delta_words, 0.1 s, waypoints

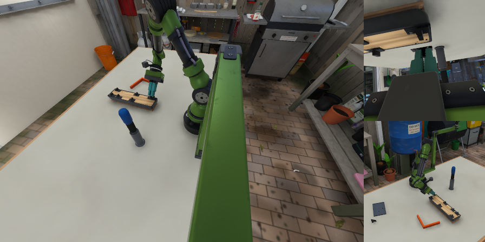R -174 447 551, -22 72 -66, 95 0 -32, 7. Camera 540, 0 78 62, 100 0 0

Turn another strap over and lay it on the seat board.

R left 8 down 8 near 20 tipaway 0 close 6
